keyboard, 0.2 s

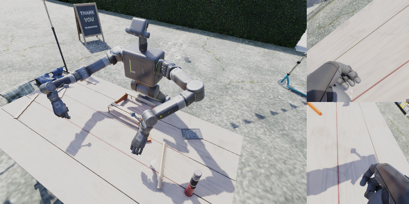R -549 821 794, 13 96 26, 48 16 -86, 28, tips 16 17 107, 17 76 108, 6 43 74, -10 40 66, -21 39 59. L -48 816 558, 5 96 27, 54 -26 80, 58, tips 15 -10 124, 21 -82 125, 4 -84 125, -12 -85 122, -27 -84 110. Base. Camera 948, 3 65 76, 100 -5 0

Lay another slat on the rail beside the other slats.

R> x1 L> d10 r2 s13 k2 q13 l1 x2 index 0 -2 0 middle 0 -9 0 ring 0 1 0 little 0 1 0
